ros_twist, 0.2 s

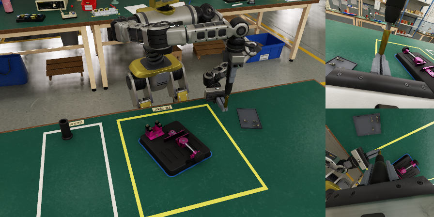R 462 89 258, 0 0 -100, 92 -38 0, 34. L 454 91 93, 96 -25 -15, -25 -97 -1, 4. Base. Camera 1231 -603 841, -72 36 -60, 45 89 0

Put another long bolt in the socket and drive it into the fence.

right_twist: {linear: {x: 0.000, y: 0.000, z: 0.000}, angular: {x: 0.00, y: 0.00, z: 0.00}}
right_gripper: {position: 0.024}
left_twist: {linear: {x: 0.001, y: 0.001, z: -0.002}, angular: {x: 0.00, y: 0.02, z: 0.00}}
left_gripper: {position: 0.019}
cmd_vel: {linear: {x: 0.000, y: 0.000}, angular: {z: 0.00}}
